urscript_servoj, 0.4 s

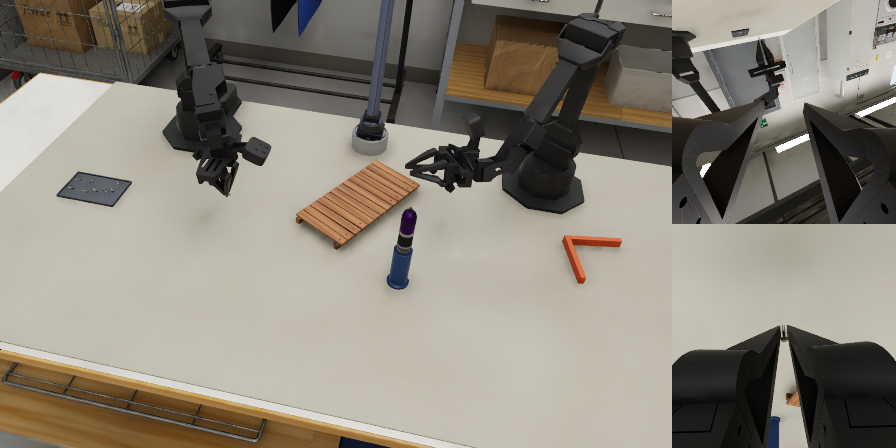R joints 29 11 99 5 69 120, 403 -260 105, -2 7 -100, -100 4 3, 6. L joints 35 0 141 138 59 10, 333 134 196, 34 -94 1, 91 33 26, 36. Camera 1261 138 887, -72 -12 -69, -21 98 4
servoj([0.5107, 0.1965, 1.7218, 0.0822, 1.2094, 2.0962]) # right
rq_move(232) # right
servoj([0.6180, 0.0048, 2.4553, 2.4158, 1.0330, 0.1689]) # left
rq_move(118) # left

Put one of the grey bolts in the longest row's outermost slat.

servoj([0.6079, 0.2828, 1.6326, 0.2419, 1.1121, 2.1186]) # right
rq_move(249) # right
